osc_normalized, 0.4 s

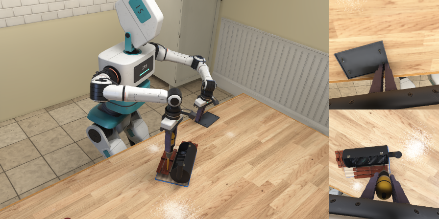R 500 -346 197, 0 0 -100, 0 -100 0, 36. L 441 168 20, -16 4 -99, -30 -95 1, 6. Base. Camera 935 -1310 1094, -37 75 -55, 88 48 6

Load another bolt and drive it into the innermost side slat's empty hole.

[0.000, 0.000, 0.000, 0.000, 0.000, 0.000, 0.59, 0.000, 0.021, -0.001, 0.000, 0.000, 0.000, 0.88, 0.000, 0.000, 0.000]
